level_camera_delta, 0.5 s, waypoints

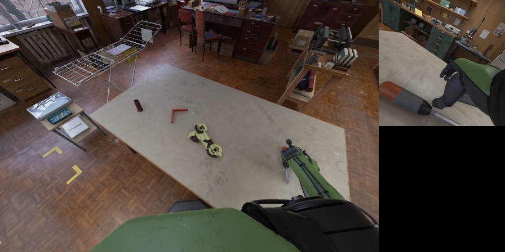R 615 699 232, 25 96 10, 93 -21 -30, 62, tips 15 9 124, 23 86 125, 6 86 125, -10 40 65. Base. Head -5 54. Camera 1531, 0 81 59, 100 0 0

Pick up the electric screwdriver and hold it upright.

R487527569488507526491t500504500i500494500m501495500r500500500 B500500500 E498497
